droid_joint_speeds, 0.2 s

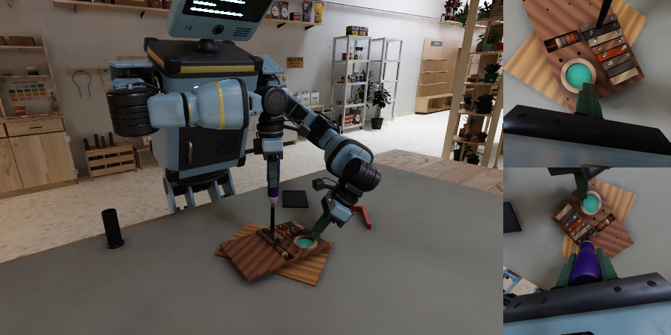R joints 105 17 -88 96 -95 90 21, 460 -18 203, 1 2 -100, 85 -53 -1, 34. L joints 79 13 -62 50 86 -89 -101, 533 72 44, -34 -41 -84, -76 64 -1, 0. Torso joints 456. Base. Camera 1022 -445 472, -80 51 -31, 55 83 -3

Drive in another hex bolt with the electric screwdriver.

[0.00, 0.00, 0.00, 0.00, 0.00, 0.00, 0.00, 0.82, 0.00, 0.00, 0.00, 0.00, 0.00, 0.00, 0.00, 1.00, 0.000, 0.000, 0.000, 0.00]
